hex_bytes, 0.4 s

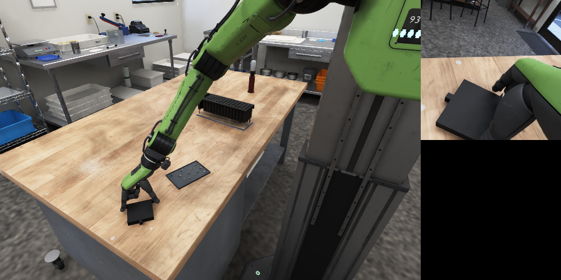R -235 585 527, 6 98 -16, -96 1 -29, 67, tips 15 -11 123, 16 99 126, 6 44 75, -10 40 66. Base. Camera 606, 0 54 84, 100 0 0

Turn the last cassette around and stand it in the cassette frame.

7F380182F8008008004CE800800800800800800800800800800800800800800800
